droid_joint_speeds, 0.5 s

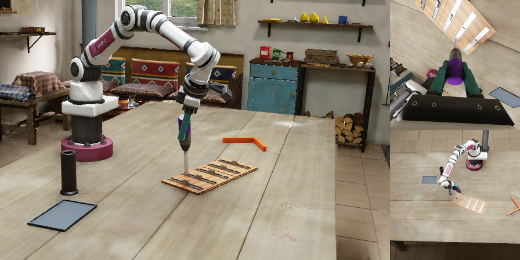R joints 28 50 62 -29 115 101, 383 -154 923, -32 36 -88, 13 -90 -41, 34. Camera 752 -1339 1242, -26 93 -25, 96 28 4

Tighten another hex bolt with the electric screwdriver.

[-0.08, -0.02, -0.14, -0.11, 0.10, 0.07, 0.70]
